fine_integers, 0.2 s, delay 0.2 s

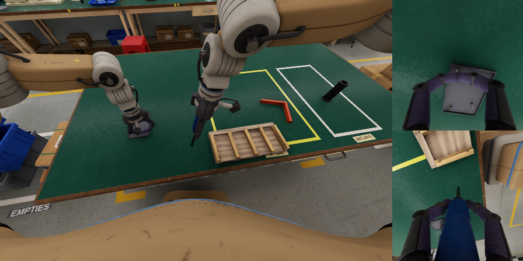R 340 -4 162, -3 19 -98, -98 17 6, 24, tips 0 -20 146, 0 21 147. L 417 236 13, 0 0 -100, -41 91 0, 0, tips 0 7 129, 0 -7 130. Base. Head 0 57. Camera 99 1 524, 54 0 -84, 0 -100 0
33999,-432,16205,-19483,23256,2480,2424,0,-1969,14597,0,2115,14651,41694,23592,1315,-6658,30688,55,0,0,718,12910,0,-659,12983,0,0,0,8,9960

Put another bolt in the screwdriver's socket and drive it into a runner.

34106,-493,16631,-19448,23209,2389,922,0,734,13283,0,-1770,12450,39382,20984,1721,-10889,29534,49,38,0,495,12777,0,-264,12707,1,2,1,4,9957
